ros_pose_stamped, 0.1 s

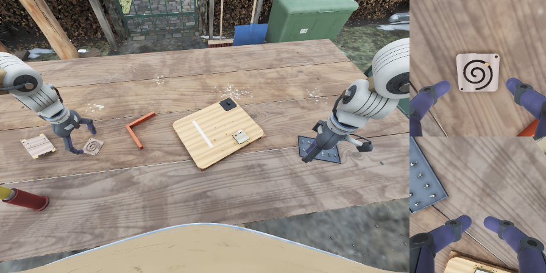R 339 -325 117, 0 0 -100, -76 64 0, 14, tips 0 -16 146, 0 15 147. L 428 441 50, 2 3 -100, 98 -22 2, 68, tips 0 43 146, 0 -41 147. Base. Head 0 57. Camera 91 0 601, 54 0 -84, 0 -100 0
right_pose: {position: {x: 0.3392, y: -0.3247, z: 0.1173}, orientation: {x: 0.422, y: -0.907, z: -0.001, w: 0.000}}
right_gripper: {position: 0.0142}
right_thumb: {thumb_x: 0.0000, thumb_y: -0.0158, thumb_z: 0.1463}
right_index: {index_x: 0.0000, index_y: 0.0150, index_z: 0.1467}
left_pose: {position: {x: 0.4281, y: 0.4415, z: 0.0497}, orientation: {x: -0.780, y: -0.625, z: -0.020, w: 0.006}}
left_gripper: {position: 0.0682}
left_thumb: {thumb_x: 0.0000, thumb_y: 0.0434, thumb_z: 0.1465}
left_index: {index_x: 0.0000, index_y: -0.0415, index_z: 0.1470}
base: {forward: 0.0000, left: 0.0000, turn_left: 0.000}
head: {pan: -0.001, tilt: 0.994}

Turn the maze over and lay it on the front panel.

right_pose: {position: {x: 0.3384, y: -0.3248, z: 0.1161}, orientation: {x: 0.422, y: -0.907, z: -0.001, w: 0.002}}
right_index: {index_x: 0.0000, index_y: 0.0145, index_z: 0.1468}
left_pose: {position: {x: 0.4275, y: 0.4408, z: 0.0371}, orientation: {x: -0.789, y: -0.613, z: -0.023, w: 0.006}}
left_gripper: {position: 0.0735}
left_thumb: {thumb_x: 0.0000, thumb_y: 0.0455, thumb_z: 0.1466}
left_index: {index_x: 0.0000, index_y: -0.0450, index_z: 0.1468}
base: {forward: -0.0001, left: 0.0001, turn_left: 0.000}
